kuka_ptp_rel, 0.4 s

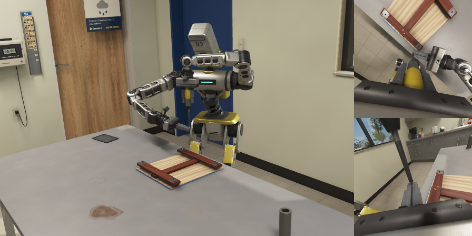R joints 69 47 -89 98 -23 36 -91, 436 -9 907, 0 97 -23, 100 0 -1, 2. L joints 124 10 -104 80 -57 90 66, 435 1 1064, 1 0 -100, 0 -100 0, 34. Torso joints 346. Base. Camera 2179 682 1529, -88 -38 -29, -38 92 -5

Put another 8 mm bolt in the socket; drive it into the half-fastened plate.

R: GRIP(0.0)
L: PTP_REL {A1 -0.19, A2 -0.24, A3 -0.06, A4 -0.09, A5 -0.11, A6 -0.19, A7 0.09}
L: GRIP(0.0)
